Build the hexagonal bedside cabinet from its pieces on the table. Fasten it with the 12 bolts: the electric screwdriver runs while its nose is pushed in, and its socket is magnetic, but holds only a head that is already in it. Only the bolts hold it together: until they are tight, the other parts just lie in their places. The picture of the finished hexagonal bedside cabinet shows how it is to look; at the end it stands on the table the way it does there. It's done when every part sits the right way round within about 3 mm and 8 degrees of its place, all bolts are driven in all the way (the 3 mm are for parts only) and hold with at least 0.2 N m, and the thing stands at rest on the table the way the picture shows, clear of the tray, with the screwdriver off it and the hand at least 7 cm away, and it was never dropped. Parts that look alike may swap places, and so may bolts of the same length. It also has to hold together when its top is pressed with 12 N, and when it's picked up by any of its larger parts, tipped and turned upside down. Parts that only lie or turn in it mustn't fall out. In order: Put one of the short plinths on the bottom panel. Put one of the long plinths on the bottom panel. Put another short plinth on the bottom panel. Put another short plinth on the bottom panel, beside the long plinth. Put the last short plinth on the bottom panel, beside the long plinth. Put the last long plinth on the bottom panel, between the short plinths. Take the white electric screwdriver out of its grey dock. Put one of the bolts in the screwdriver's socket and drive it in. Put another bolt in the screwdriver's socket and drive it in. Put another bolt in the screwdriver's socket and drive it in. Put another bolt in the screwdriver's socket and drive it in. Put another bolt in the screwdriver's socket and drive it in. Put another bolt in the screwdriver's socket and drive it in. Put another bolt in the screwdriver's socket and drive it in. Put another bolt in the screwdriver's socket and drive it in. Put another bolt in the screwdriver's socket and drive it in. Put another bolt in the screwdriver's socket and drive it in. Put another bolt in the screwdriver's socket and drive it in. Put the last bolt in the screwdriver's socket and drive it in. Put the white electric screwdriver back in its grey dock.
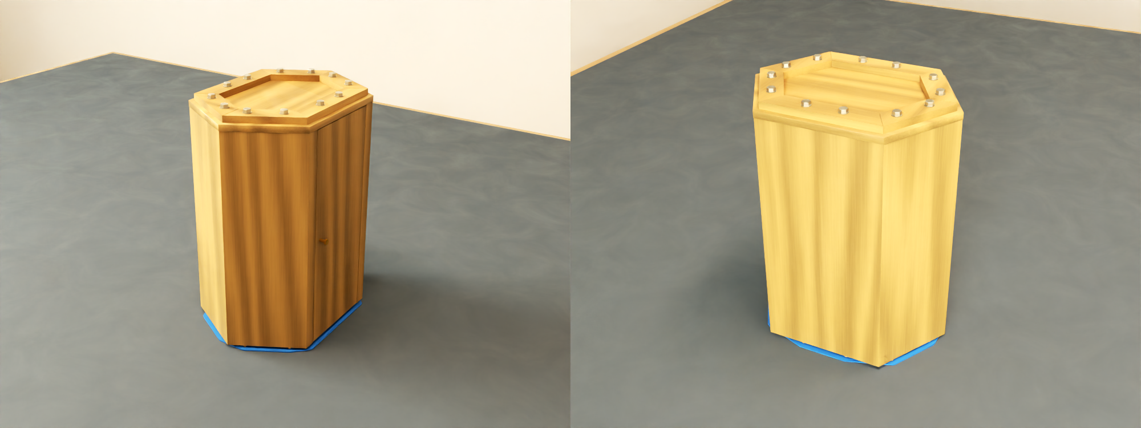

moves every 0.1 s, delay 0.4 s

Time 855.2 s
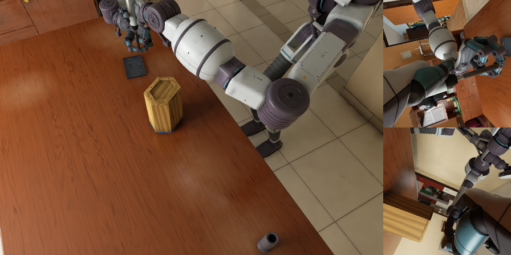C557 R444695472509515401599489507000t525551633i528565635m509556579e479669609 L428660472408539504495498400000t583382597i531449597m508457582e560655373

R500499500m500500502
Rt500504498
hold
Rm500500499
Rm500500499
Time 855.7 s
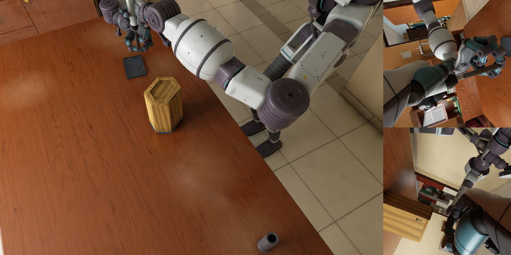C557 R444694472509515401599489507000t524551633i528565635m509556579e479669609 L428660472408539504495498400000t583382597i531449597m508457582e560655373

hold
Rm500500501
hold
hold
hold
